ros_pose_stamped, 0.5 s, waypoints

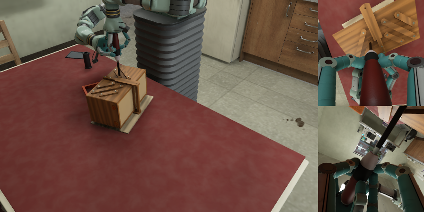R 510 111 299, -10 99 -10, -99 -10 -1, 21, tips 0 -33 146, 9 8 141, -6 9 140. L 520 114 317, 4 3 -100, 90 44 4, 26, tips 0 23 132, 17 -10 131, -19 -9 132. Base. Camera 1199 1000 835, -58 -54 -61, -67 74 -1
right_pose: {position: {x: 0.5103, y: 0.1105, z: 0.2990}, orientation: {x: -0.551, y: 0.496, z: 0.496, w: 0.452}}
right_gripper: {position: 0.0215}
right_thumb: {thumb_x: 0.0000, thumb_y: -0.0326, thumb_z: 0.1460}
right_index: {index_x: 0.0091, index_y: 0.0084, index_z: 0.1414}
right_middle: {middle_x: -0.0062, middle_y: 0.0093, middle_z: 0.1402}
left_pose: {position: {x: 0.5196, y: 0.1135, z: 0.3167}, orientation: {x: 0.531, y: 0.847, z: 0.021, w: 0.008}}
left_gripper: {position: 0.0260}
left_thumb: {thumb_x: 0.0000, thumb_y: 0.0225, thumb_z: 0.1315}
left_index: {index_x: 0.0169, index_y: -0.0103, index_z: 0.1314}
left_middle: {middle_x: -0.0187, middle_y: -0.0088, middle_z: 0.1316}
base: {forward: 0.0000, left: 0.0000, turn_left: 0.000}

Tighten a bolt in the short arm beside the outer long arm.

right_pose: {position: {x: 0.5082, y: 0.1099, z: 0.2996}, orientation: {x: -0.553, y: 0.496, z: 0.498, w: 0.447}}
right_gripper: {position: 0.0064}
right_thumb: {thumb_x: 0.0000, thumb_y: -0.0020, thumb_z: 0.1322}
right_index: {index_x: -0.0059, index_y: -0.0091, index_z: 0.1287}
right_middle: {middle_x: 0.0024, middle_y: -0.0082, middle_z: 0.1307}
left_pose: {position: {x: 0.5207, y: 0.1130, z: 0.3095}, orientation: {x: 0.532, y: 0.847, z: 0.020, w: 0.009}}
left_gripper: {position: 0.0112}
left_thumb: {thumb_x: 0.0000, thumb_y: 0.0076, thumb_z: 0.1217}
left_index: {index_x: -0.0014, index_y: 0.0021, index_z: 0.1174}
left_middle: {middle_x: 0.0002, middle_y: 0.0002, middle_z: 0.1176}
